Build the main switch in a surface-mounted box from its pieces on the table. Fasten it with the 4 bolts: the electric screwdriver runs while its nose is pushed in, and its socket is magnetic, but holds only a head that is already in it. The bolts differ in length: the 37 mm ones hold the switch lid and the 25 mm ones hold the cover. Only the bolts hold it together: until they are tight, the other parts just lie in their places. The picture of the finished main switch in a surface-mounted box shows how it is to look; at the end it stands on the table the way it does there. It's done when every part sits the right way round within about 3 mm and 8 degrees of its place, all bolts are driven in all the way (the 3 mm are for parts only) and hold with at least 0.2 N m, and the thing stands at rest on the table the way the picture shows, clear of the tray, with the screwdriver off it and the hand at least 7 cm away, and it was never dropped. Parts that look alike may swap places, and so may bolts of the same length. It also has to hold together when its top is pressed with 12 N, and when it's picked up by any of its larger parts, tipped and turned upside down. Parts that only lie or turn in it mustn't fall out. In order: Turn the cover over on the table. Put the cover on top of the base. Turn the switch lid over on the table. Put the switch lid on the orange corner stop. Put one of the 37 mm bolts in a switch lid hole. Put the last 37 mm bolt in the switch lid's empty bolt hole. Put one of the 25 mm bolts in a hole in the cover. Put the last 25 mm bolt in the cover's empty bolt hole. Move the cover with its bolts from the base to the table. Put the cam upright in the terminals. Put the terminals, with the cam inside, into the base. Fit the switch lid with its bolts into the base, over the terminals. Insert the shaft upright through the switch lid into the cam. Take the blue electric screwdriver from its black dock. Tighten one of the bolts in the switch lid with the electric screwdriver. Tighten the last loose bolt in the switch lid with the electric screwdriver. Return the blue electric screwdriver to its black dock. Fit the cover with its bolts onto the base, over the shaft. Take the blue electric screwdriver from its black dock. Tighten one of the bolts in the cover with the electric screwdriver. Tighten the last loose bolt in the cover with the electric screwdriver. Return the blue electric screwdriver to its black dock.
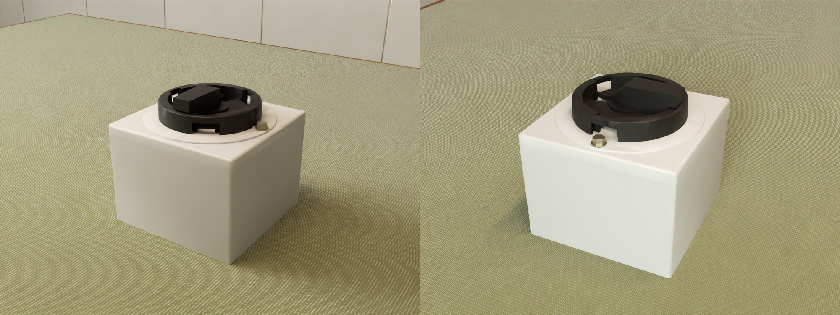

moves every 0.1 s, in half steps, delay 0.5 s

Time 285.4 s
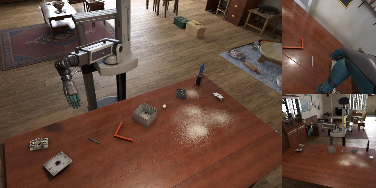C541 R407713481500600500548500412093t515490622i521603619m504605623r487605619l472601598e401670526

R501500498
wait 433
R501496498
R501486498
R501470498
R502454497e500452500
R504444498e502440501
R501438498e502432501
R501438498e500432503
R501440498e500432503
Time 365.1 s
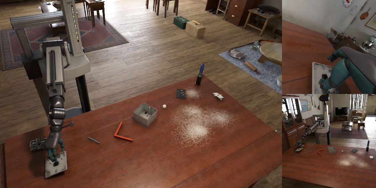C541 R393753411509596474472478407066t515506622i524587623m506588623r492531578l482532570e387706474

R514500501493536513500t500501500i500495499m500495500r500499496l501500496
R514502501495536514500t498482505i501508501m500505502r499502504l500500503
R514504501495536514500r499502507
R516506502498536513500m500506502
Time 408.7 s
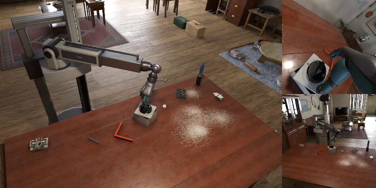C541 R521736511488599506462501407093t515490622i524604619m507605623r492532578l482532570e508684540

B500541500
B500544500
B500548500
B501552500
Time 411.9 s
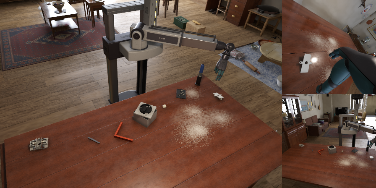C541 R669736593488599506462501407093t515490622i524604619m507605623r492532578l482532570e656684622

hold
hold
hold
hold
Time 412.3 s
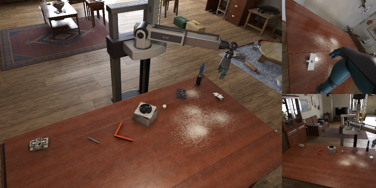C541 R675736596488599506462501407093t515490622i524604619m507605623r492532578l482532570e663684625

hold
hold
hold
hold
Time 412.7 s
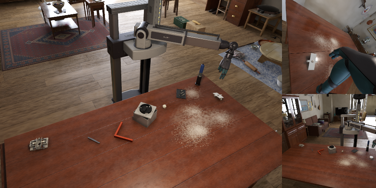C541 R675736596488599506462501407093t515490622i524604619m507605623r492532578l482532570e663684625

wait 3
Ri499500500m500499500
Ri497500500m499488501
Ri494499500m498458493
Ri493499500m499444481
Ri494499500m500448469
Ri498500500m499469469
Rm500488484
Ri499500500m501495492
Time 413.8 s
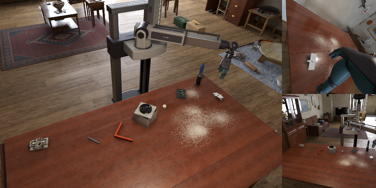C541 R675736596488599506462501407093t515490622i522604619m506599624r492532578l482532570e663684625

Rm501498496
Ri499500500
hold
hold
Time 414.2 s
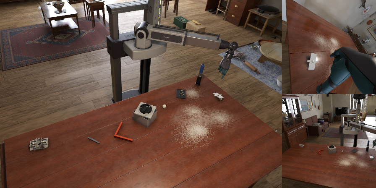C541 R675736596488599506462501407066t515490622i517603619m505539592r492532578l482532570e663684625

hold
hold
hold
hold
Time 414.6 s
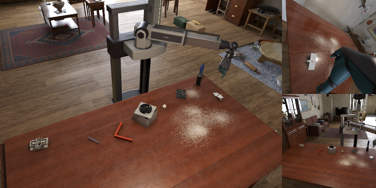C541 R675736596488599506462501407065t515490622i516604618m506536587r492532578l482532570e663684625

hold
Rt500502500i500499500
R498504496500492500500t500504501i500496501
R499508494500482500500t500510502i500491503m500499497r500499497l501500498
R497512493500472497500t500520502i500482504m500498496r500499496l501499496
R496516492500466497500t500524501i500479503m500498496r500499496l502499496
R496518492500462497500t501529498i501473502m500498496r500499496l502499496
R497520490500460497500t501520497i501481500m500499496l501500497
R497520490500460497500t500506498i500494500m500500499l501500499
R496520492501460496500t499495499i499505500m500501503r499500502l500500502
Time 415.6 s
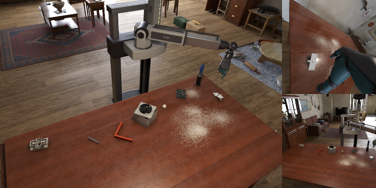C541 R675737596488599505471501404056t515496623i516598620m506536585r492531577l482532569e660685626

R496520492501460496500t499484500i498515499m500502506r499501503
R497520490501460496500t500491500i499506500m500501503
R497518490500462497500t500494500i499505500m500501503r500501503l499500502
R497518490500462497500t500498500i500502500m500501502l499500503
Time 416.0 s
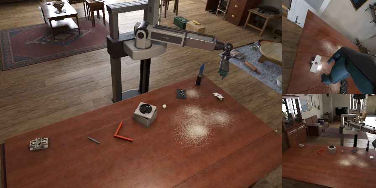C541 R675741594488599501498501400011t516526622i517570623m506534580r492530573l483531564e651689626

R497518490501460496500t500495500i500506500
R496520492502460497500t500497500i500503500l500502504
R494520491502460497500t500496500i500504500
R495520489502462497500t500499500i500501500l500501502
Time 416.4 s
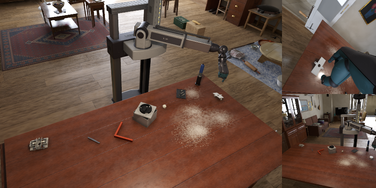C541 R674746592491600498530501405029t515514622i515580623m506535585r491531576l483531566e642692625

R497518490502460497500
R498518489502460497500
R497520490502460497500
R495520489502462497500t500501500i500498500
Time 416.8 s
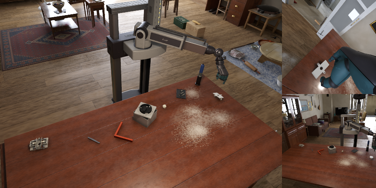C541 R674749591493600496554501416035t515511622i515584623m506536587r491531578l482532570e634696621

R495520489502462497500t500503500i500497500
R495518489504460498500t500509499i500491500m500500499r500500498l501500499
R497518490503460500500t501519497i501481499m500498496r500499496l501499497
R498520489503460500500t502526494i502474497l502499496
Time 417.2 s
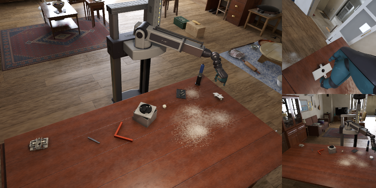C541 R674753589495600496576501434036t515510622i515585623m506536587r491531579l482532571e628699614

R497520490504460498500t500496501i500505500m500500501r500500501l500501501
R497520490504460498500i499514501l500501502
R497518490503462500500
R497518488503460500500m500501501l500501502
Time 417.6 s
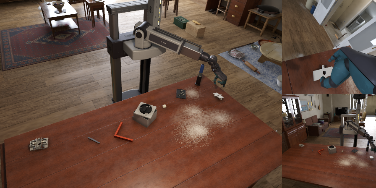C541 R673758587498600496593500462023t515518621i516576623m506536586r491531577l482532569e624703606

R497520490503460500500
R497520490503462500500l500500501
R499518492503468500500
R497512490503474500500r500500499
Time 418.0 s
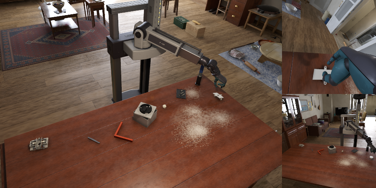C541 R673762586499600497599500490026t515517622i515579623m506536586r491531578l482532569e623707598

R497506493503484500500
hold
hold
hold
